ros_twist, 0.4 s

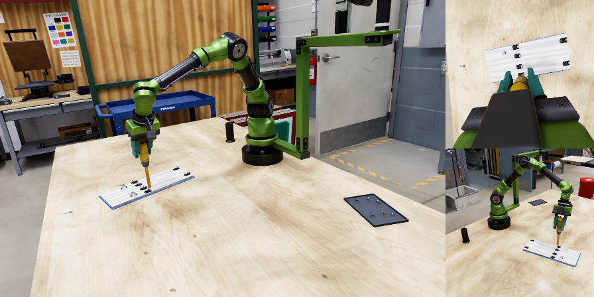R 482 30 151, 11 -41 -91, -97 -23 -1, 33. Camera 621 1013 473, -38 -86 -33, -90 43 -8

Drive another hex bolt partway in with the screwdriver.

twist: {linear: {x: -0.028, y: 0.003, z: 0.008}, angular: {x: 0.00, y: 0.00, z: 0.02}}
gripper: {position: 0.000}
